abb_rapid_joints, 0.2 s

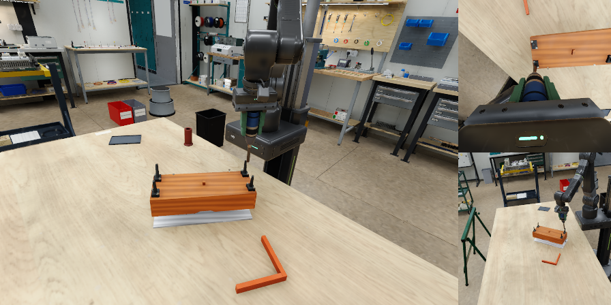R joints -40 23 104 2 62 -17, 363 182 293, -12 -7 -99, 83 -56 -6, 36. Torso joints 533. Base. Camera 857 570 552, -64 -61 -48, -71 70 7
MoveAbsJ [-40.5,22.6,103.6,1.5,61.9,-16.7], vmax, fine, tool0;
g_MoveTo 36.4;
Set_torso [533.2];
Set_base [0.0,0.0,0.0];

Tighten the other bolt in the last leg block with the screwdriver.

MoveAbsJ [-39.6,16.7,109.9,0.6,55.6,-17.2], vmax, fine, tool0;
g_MoveTo 26.5;
Set_base [0.1,-0.1,0.0];
